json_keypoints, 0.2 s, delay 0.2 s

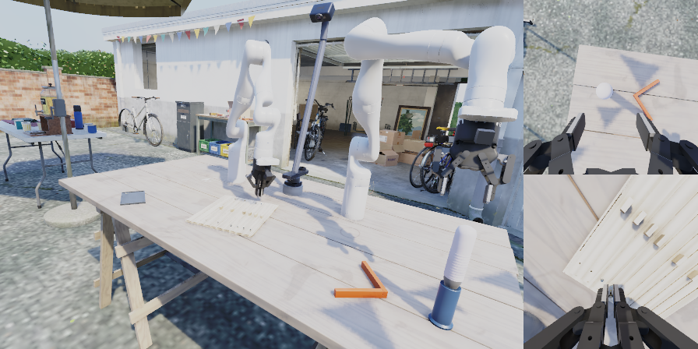R 283 1 81, -5 -8 -100, 83 -56 1, 7. L 460 672 297, 33 5 -94, 14 -99 0, 71. Camera 1170 656 466, -78 -57 -27, -60 80 6
{"right": {"points": [289.1, 11.0, 200.1, 272.4, 8.7, 80.6, 294.4, -6.0, 80.7]}, "left": {"points": [419.7, 666.5, 409.6, 466.1, 627.4, 296.6, 453.7, 717.2, 296.8]}}

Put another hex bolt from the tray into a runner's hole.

{"right": {"points": [267.8, 45.2, 185.4, 249.3, 41.2, 66.1, 271.3, 25.7, 66.3]}, "left": {"points": [419.6, 666.6, 409.6, 466.1, 627.5, 296.6, 453.7, 717.3, 296.7]}}
